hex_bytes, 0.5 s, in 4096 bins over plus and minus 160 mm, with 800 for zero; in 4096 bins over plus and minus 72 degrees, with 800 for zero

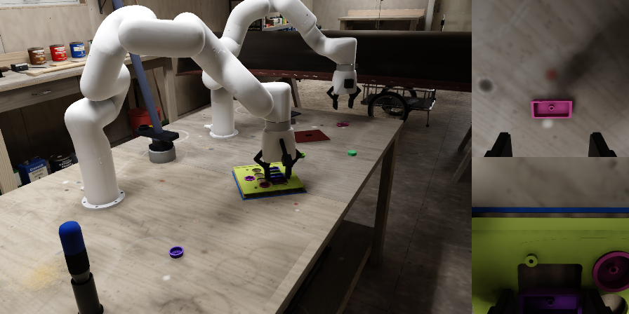R 112 513 1065, 0 100 1, -98 1 -17, 57. L 458 455 1620, 0 100 0, 99 0 14, 61. Camera 555, -2 39 92, 100 4 0

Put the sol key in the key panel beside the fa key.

8058057BF8008008005EB8008008008008008004F6
